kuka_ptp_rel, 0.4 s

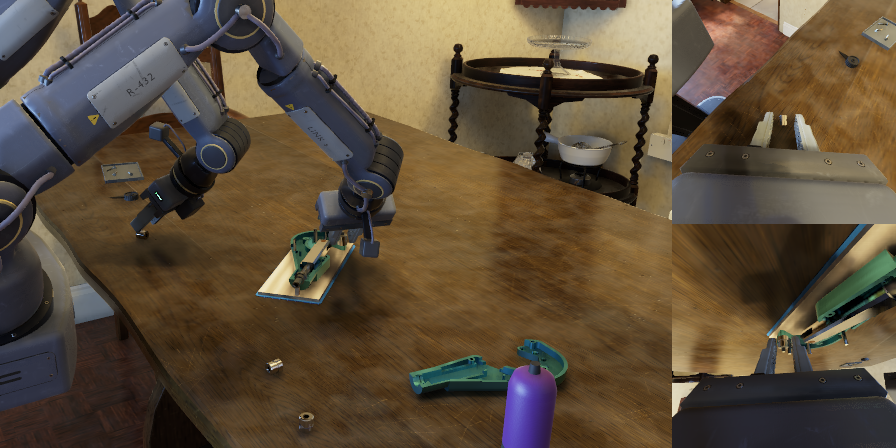R joints -9 60 -20 77 58 47 63, 612 -66 33, 20 65 -73, -96 29 0, 21. L joints -37 62 -20 97 -26 74 163, 362 156 37, -38 63 -68, 86 51 -1, 31. Torso joints 455. Base. Camera -16 -1023 511, 50 78 -37, 84 -54 1

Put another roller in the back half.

L: PTP_REL {A1 -2.19, A2 1.77, A3 -3.09, A4 0.45, A5 2.09, A6 -2.82, A7 -1.88}
